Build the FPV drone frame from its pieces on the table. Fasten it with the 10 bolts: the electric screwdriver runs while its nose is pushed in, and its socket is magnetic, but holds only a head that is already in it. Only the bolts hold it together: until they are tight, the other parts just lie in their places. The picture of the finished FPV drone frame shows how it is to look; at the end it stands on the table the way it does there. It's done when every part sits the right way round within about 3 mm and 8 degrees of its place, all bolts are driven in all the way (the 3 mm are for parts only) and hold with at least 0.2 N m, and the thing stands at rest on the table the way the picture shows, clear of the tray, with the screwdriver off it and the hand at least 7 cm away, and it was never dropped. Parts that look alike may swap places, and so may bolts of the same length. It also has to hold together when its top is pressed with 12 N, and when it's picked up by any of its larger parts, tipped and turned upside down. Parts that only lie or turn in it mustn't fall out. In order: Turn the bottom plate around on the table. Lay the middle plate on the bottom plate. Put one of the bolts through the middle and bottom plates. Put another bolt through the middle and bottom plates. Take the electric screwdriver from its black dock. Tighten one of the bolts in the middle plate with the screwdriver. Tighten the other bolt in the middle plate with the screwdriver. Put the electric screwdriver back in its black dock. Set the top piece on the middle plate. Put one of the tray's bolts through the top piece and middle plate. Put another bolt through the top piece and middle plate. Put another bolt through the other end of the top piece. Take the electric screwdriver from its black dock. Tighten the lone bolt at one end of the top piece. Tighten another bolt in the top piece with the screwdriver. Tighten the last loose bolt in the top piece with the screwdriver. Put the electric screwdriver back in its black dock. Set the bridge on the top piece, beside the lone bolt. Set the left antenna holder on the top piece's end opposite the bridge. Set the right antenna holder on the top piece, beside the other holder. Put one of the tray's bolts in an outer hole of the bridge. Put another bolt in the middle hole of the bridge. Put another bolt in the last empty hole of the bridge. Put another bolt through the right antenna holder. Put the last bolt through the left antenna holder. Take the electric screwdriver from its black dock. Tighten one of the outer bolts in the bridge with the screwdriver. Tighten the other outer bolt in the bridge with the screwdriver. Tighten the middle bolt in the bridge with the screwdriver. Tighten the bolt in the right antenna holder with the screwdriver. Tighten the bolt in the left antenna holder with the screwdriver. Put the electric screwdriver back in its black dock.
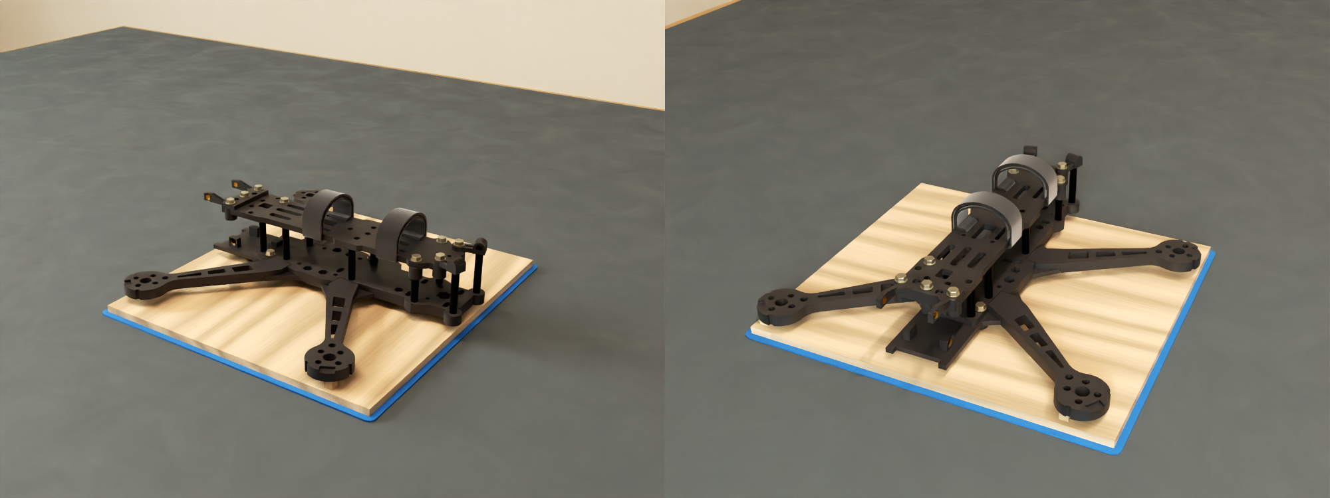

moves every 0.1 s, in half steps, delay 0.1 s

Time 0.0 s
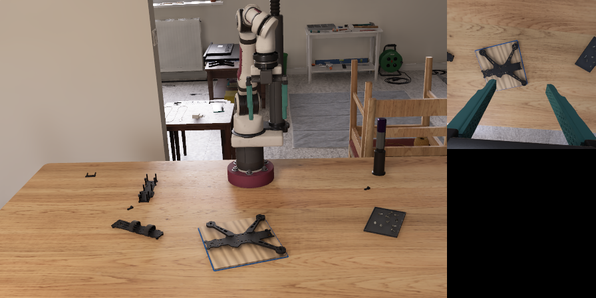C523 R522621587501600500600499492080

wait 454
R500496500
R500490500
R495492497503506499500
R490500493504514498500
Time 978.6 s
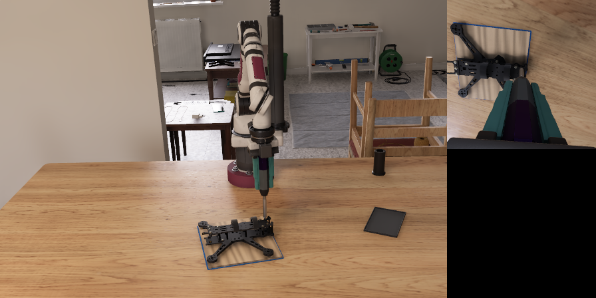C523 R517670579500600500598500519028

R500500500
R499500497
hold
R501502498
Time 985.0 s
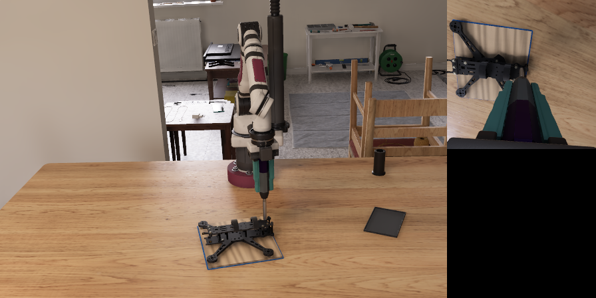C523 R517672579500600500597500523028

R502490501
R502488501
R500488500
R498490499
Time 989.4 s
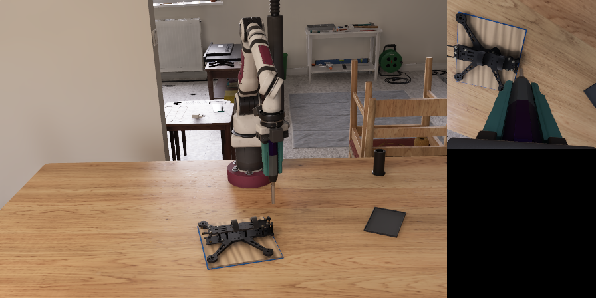C523 R526659579500600500594500534028

R605496516501470498500
R606498521501470498500
R606498526501470498500
R604498532501470498500
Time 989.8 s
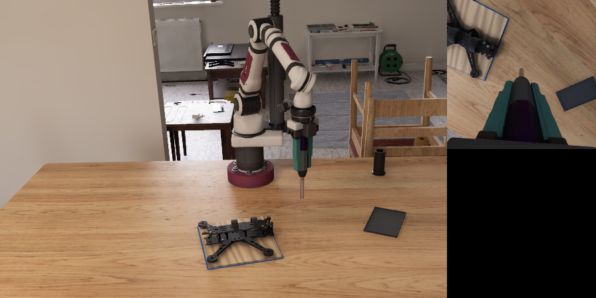C523 R551658583499600501583501556028

R602498538499470497500
R601500544499470497500
R597500549501470498500
R597498553501470498500
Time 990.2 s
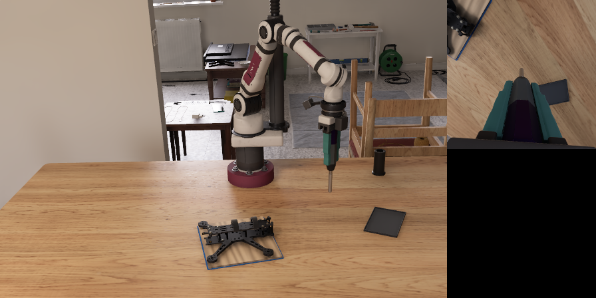C523 R569658591499600500571501570028

R592498557501472498500
R587498564502472497500
R584498569502470497500
R582500575501470498500
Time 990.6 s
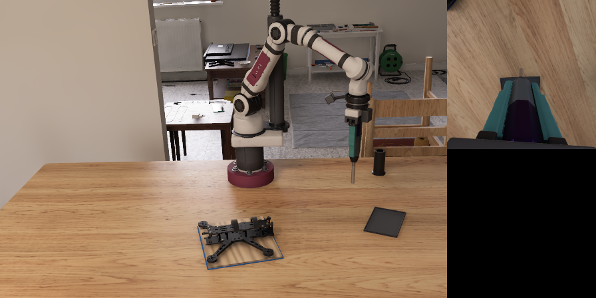C523 R590657605499600500552500585028

R578500582501472498500
R574498584501472498500
R567500586501472498500
R562502590501472498500
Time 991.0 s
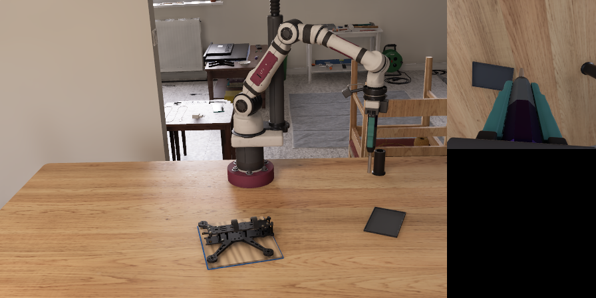C523 R606657623499600500534501594028

R558502592502472497500
R554500595501472498500
R548498597501474498500
R543498601503474499500
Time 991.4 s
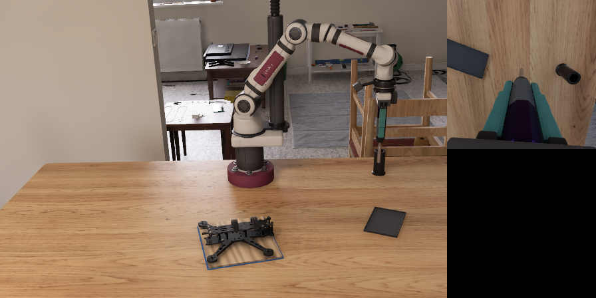C523 R616657640499600499517501599028

R537498602503472499500
R530500605501472498500
R527502600501476498500
R519508586503480499500
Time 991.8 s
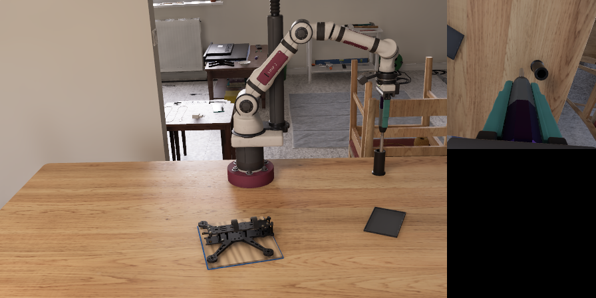C523 R624657664499600499495501600028

R513518562503484499500
R505532535501490498500
R502544516
R501554506
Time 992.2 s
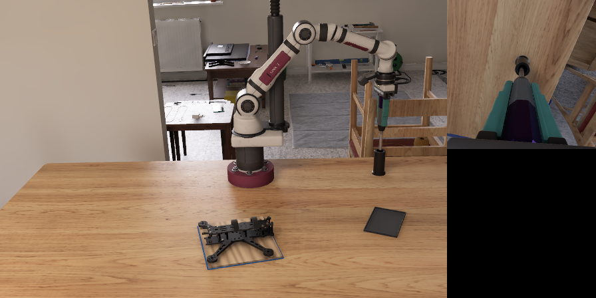C523 R626662673500600500487500599028

R499560502
R498562499
R498552499
R500536500
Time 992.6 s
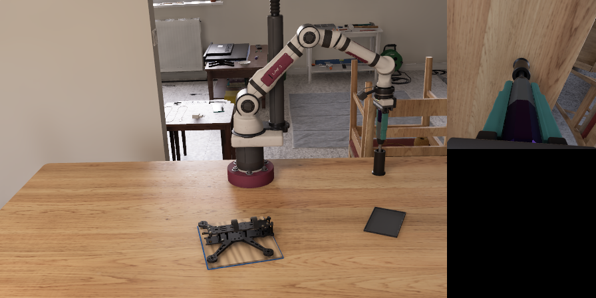C523 R626675673500600500487500599028

R500520500
R500508500
hold
hold
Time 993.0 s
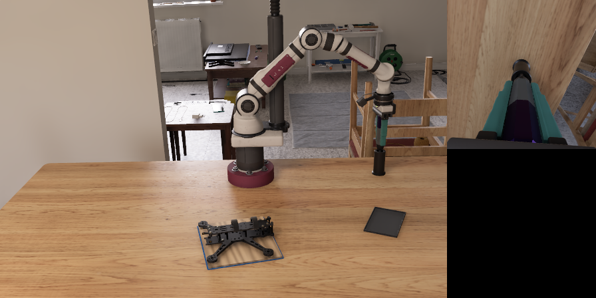C523 R626680673500600500487500599028

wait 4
R500502500
R500508500503500499500
R501512498
R501512498
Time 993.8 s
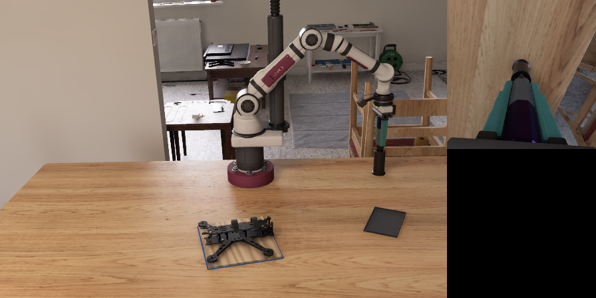C523 R626680673500600501488499599028

R500510500
R500508500
R500506500500500500518
hold
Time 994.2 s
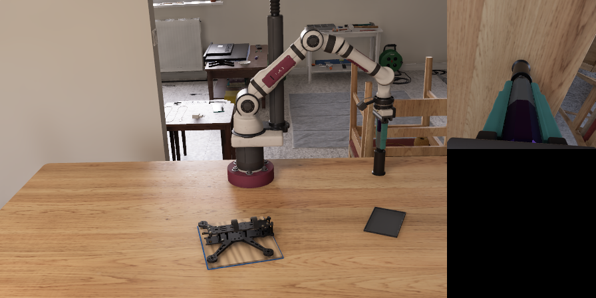C523 R626683673500600501487499599028

hold
hold
hold
hold
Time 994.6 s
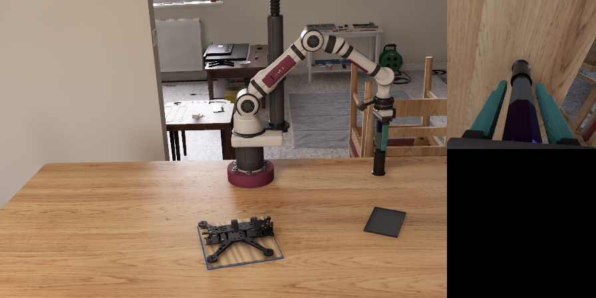C523 R626683673500600501488499599046

R500494500
R500484500
R500466500
R498446499499498502500
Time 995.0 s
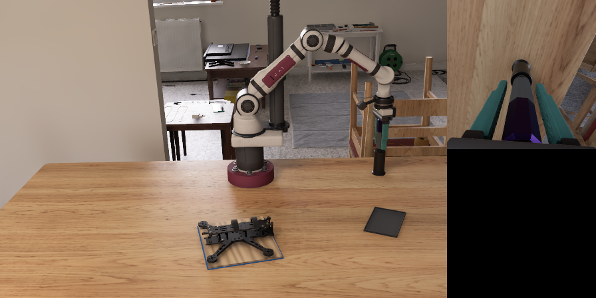C523 R626682673500600501488499599046

R500432500
R500424500
R500424500
R500426500
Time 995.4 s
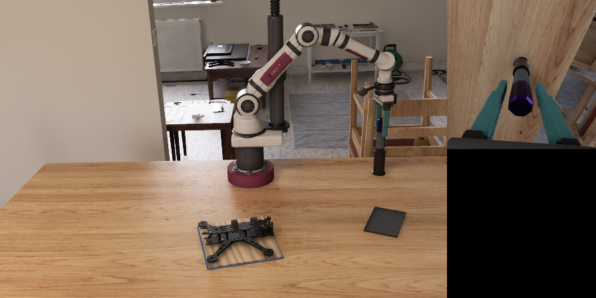C523 R626666673500600501487499599046

R500440500
R500458500500500500500
R500476500
hold
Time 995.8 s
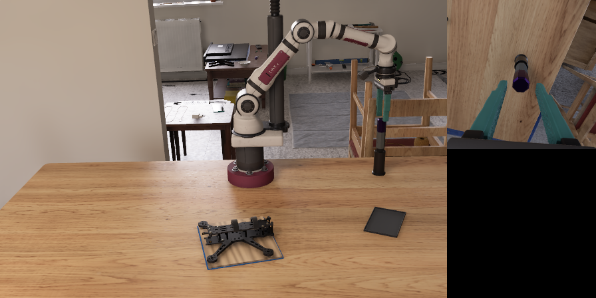C523 R626655673500600501487499599046

hold
hold
hold
hold
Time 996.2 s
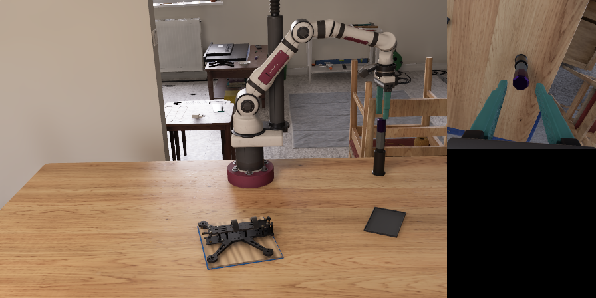C523 R626654673500600501487499599046

hold
hold
hold
hold
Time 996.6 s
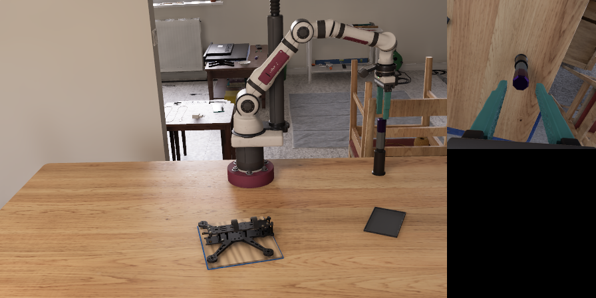C523 R626654673500600501487499599046

hold
hold
hold
hold
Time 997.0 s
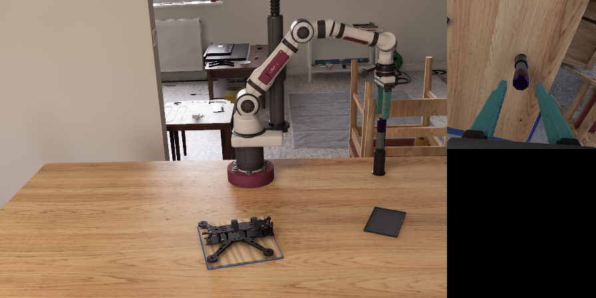C523 R626654673500600501487499599046

done
